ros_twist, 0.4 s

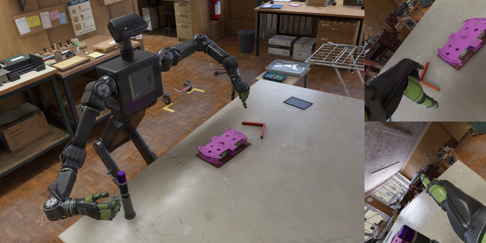R 472 -505 979, 22 97 2, 97 -22 7, 0, tips 65 96 80, 23 81 105, 5 84 111, -13 78 106, -31 69 91. L 411 400 914, 0 0 -100, -94 34 0, 71, tips 16 12 123, 15 -104 124, 6 -44 74, -10 -40 66, -21 -39 59. Base. Camera 1256 -923 1759, -60 61 -52, 75 66 -9

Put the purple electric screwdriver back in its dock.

finished: true
